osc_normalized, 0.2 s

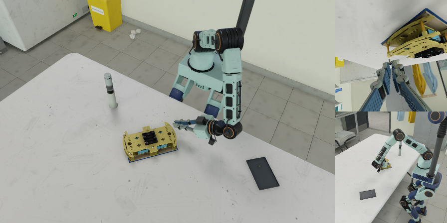R 422 83 847, 2 -87 -49, 100 6 -7, 6. Base. Camera 1087 396 1830, -55 -31 -77, -52 85 3

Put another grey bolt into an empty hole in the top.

[-0.001, -0.180, -0.024, -0.095, -0.070, -0.056, 1.00, 0.000, 0.000, 0.000]
